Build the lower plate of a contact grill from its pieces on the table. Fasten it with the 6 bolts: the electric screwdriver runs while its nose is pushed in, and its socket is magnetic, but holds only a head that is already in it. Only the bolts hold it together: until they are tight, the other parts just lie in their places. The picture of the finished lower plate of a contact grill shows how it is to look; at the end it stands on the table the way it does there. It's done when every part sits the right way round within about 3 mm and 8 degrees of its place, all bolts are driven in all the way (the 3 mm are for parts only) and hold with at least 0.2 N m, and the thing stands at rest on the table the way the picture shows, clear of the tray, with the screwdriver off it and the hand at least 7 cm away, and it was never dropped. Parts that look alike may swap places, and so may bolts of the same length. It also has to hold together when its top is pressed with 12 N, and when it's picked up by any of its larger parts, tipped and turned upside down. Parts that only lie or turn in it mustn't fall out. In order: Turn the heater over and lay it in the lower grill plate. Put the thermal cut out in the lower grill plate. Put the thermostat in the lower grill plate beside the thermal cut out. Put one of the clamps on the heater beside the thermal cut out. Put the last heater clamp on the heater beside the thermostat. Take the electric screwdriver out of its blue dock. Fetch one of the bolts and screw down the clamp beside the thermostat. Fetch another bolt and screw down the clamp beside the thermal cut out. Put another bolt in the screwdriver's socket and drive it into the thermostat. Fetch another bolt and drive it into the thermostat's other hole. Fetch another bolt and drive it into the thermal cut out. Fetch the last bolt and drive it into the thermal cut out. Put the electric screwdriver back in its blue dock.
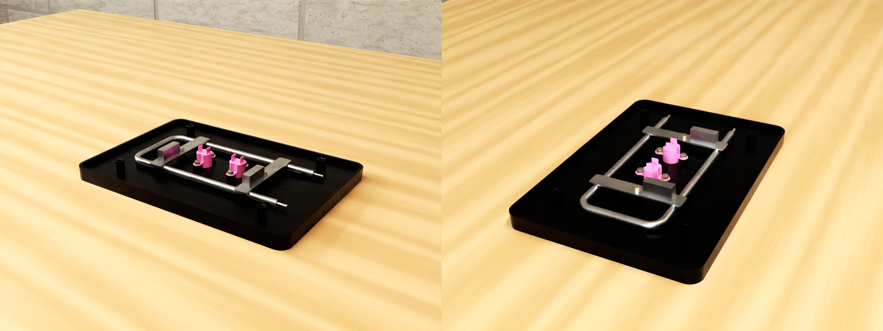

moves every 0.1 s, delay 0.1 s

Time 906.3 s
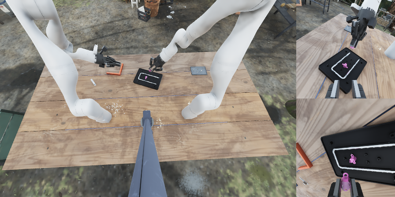C569 R504670376448585498572543446015e570537342 L440653376587549506526464410020e404546348

R498516494505493480500 L477506496485490510500
R498517494504493480500 L476506497485490510500
R499520493503492479500 L474508496484488511500
R499522493502491480500 L473510494484486512500
R499524494502493482500 L471510493484485512500e513496494
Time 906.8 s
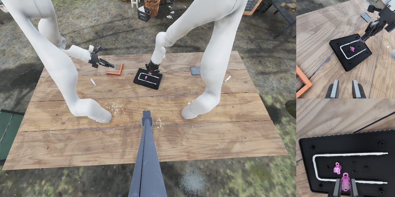C569 R503679374480598500589519459015e545538334 L427656373576565505550448431020e408542343

R499523495502495486500 L470509493484484512500
R500519496 L471510493485484512500
R501514498500499497500 L473510493486483513500
L473511493486482513500
R500503499 L472510494487481513500
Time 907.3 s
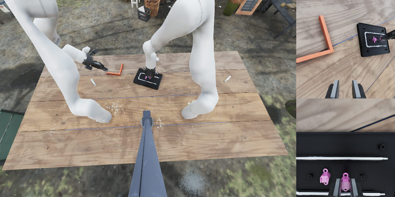C569 R502688372499600502594502466015e528545332 L412661370558581504577446466020e414540340

L471511493488481513500
L471511492489481513500
L471511491490480513500
L471512491491480513500
L472513493493480513500
